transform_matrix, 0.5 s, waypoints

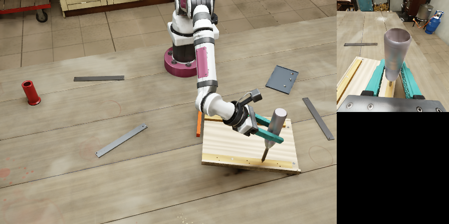R 558 102 928, 22 82 -52, 97 -26 1, 36. Camera 1045 -352 1668, -65 18 -74, 26 97 0
matrix: 0.131 0.966 0.225 0.558 0.506 -0.260 0.823 0.102 0.853 0.006 -0.522 0.928; gripper: 0.036

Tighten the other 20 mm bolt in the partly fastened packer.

matrix: 0.131 0.966 0.225 0.558 0.505 -0.260 0.823 0.102 0.853 0.006 -0.522 0.925; gripper: 0.000
